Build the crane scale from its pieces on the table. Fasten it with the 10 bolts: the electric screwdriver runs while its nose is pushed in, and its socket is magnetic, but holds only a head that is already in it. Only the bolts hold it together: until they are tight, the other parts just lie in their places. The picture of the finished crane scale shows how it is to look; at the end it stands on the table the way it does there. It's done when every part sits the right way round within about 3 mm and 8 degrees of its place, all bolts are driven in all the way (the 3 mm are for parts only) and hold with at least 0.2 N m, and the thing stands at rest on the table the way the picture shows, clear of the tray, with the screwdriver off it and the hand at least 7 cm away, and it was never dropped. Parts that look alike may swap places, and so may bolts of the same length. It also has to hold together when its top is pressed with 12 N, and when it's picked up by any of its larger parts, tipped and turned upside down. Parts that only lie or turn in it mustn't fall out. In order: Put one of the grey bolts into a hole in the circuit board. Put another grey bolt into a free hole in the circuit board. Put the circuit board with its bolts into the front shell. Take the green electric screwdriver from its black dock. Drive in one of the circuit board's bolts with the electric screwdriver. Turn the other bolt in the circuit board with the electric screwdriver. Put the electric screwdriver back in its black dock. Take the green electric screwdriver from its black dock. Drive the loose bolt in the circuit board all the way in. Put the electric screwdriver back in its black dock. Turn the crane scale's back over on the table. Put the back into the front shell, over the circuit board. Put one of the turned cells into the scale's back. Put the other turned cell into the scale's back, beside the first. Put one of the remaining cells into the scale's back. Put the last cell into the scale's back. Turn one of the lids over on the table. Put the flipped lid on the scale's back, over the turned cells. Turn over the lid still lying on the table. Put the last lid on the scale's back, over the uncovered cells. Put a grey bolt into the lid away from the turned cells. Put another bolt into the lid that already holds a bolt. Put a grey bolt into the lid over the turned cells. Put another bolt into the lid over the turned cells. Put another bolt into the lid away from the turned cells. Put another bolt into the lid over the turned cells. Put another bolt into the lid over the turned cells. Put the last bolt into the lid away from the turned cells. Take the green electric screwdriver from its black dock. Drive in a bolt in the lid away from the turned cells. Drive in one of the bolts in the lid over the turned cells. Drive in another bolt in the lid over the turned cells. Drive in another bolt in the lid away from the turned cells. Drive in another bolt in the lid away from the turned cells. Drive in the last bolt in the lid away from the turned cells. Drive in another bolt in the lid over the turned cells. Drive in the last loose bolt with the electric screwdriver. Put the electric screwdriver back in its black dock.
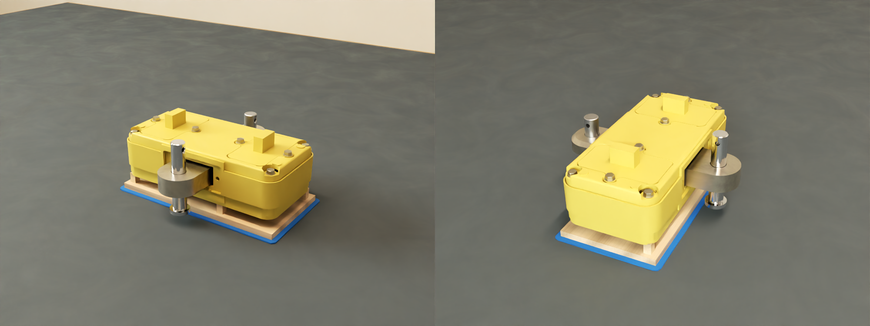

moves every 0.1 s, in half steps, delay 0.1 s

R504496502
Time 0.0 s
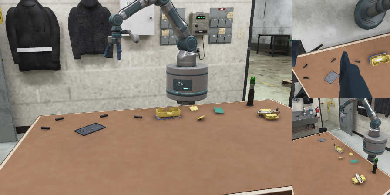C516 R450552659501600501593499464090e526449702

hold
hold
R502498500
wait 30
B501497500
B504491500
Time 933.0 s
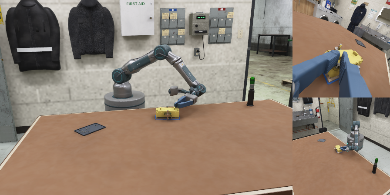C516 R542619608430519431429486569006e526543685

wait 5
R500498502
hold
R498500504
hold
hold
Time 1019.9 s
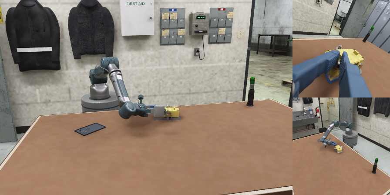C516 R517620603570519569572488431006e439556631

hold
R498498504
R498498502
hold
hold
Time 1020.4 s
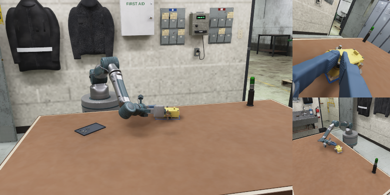C516 R517620603570519569572488431006e439556631

R500498502
hold
R500498504
hold
hold
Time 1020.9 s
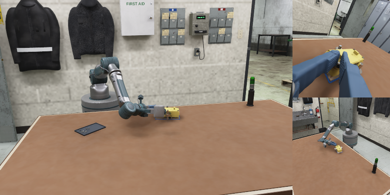C516 R517620603570519569572488431006e439556631

R500498502
hold
hold
hold
hold
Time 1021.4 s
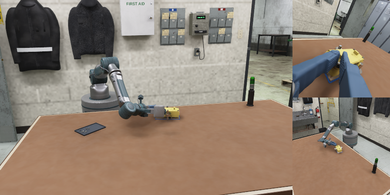C516 R517620603570519569572488431006e439556631

hold
hold
R500498502500500500515
R500496502500500500507
hold
hold
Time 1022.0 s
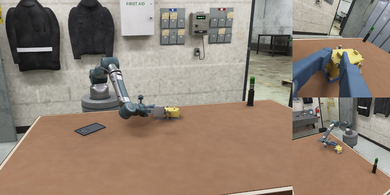C516 R517620602569519569572488431020e439556631

hold
hold
hold
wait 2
R500494502
R500488500
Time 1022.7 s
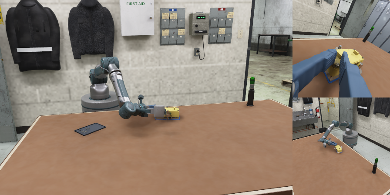C516 R517620602570519569572488431013e439556631

R500478500
R500472500
R500474502
R500482502
hold
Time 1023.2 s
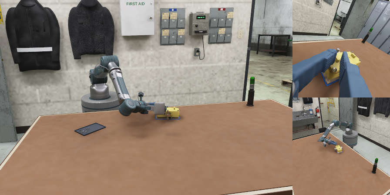C516 R517615602569519569572488431013e439554632

R500494502
hold
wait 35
R490498499500502504500
R478500495500504508504
R457500484499506518500
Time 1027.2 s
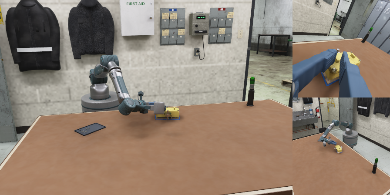C516 R516615602570520569571489431013e438553632

R435502475498510530500
R418504466498514538500
R410508463498516544500
R406512461500516546500
R404512461500516546500
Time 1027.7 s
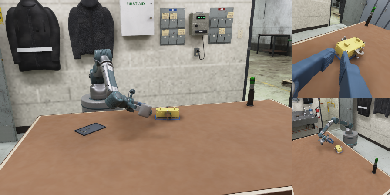C516 R498617593568541561563509423017e429544633

R404510461498518546500
R406506461496520544500
R404504459494522544500
R400506457494524542500
R398506457494526540500
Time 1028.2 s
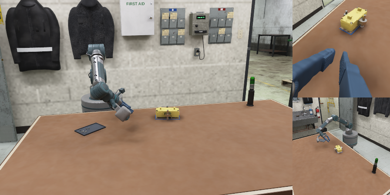C516 R472620582557567548540529413017e419536635

R398508457492526540500
R398508455492526542500
R400506457492528540500
R402506459490528538500
R404508461488528537500
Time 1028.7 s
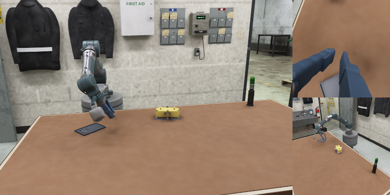C516 R446623570540586531506532405017e410531637

R402508461486528535500
R398504461484530533500
R396504459484530531500
R400504459484530531500
R406504457484528531500
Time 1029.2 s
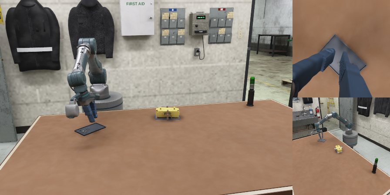C516 R420625559519597513472518405017e404527640

R416502462484526529500
R435502471489520521500
R459500482493514516500
R478498491495508510500
hold
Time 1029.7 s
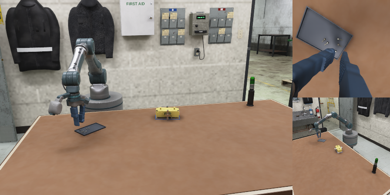C516 R403626551501600502453502412017e401527640

hold
hold
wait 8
R502498502498500500500
R508502500494500502500
R520506499488498507500
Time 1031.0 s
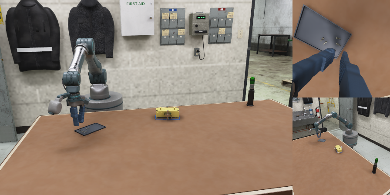C516 R403626550500600500453500412017e401527640

R532516496477498513500
R540522492471500515500
R538526492471500513500
R530524494477498511500
R516516497
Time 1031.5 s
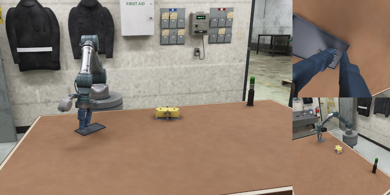C516 R411631548490598481454479414017e408522644

R506508500496500502500
R500502502
hold
hold
hold
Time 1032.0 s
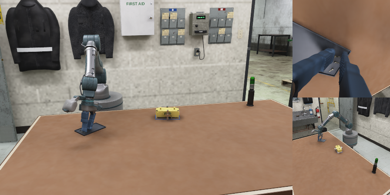C516 R413634548487596476455473415017e410522645

hold
R500498502
R500502502
R500504504
R500504504
R500504504
hold
